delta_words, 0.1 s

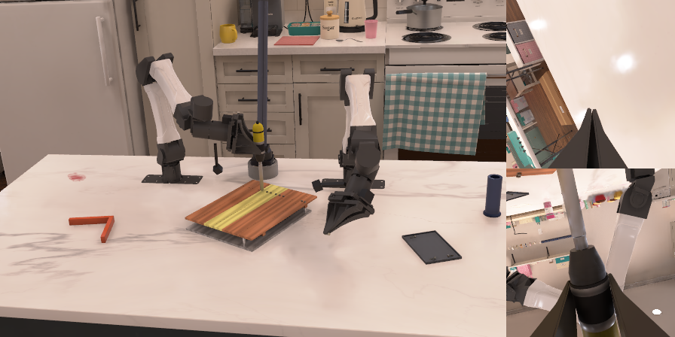R -28 703 1857, 98 17 -8, 8 0 100, 32. L 137 777 1474, -46 65 -61, 65 71 27, 1. Camera 1634, -2 38 93, 100 6 0

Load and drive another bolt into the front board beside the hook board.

R tipaway 0 close 4 L left 28 up 8 away 3 tipnear 5 cw 6 close 1
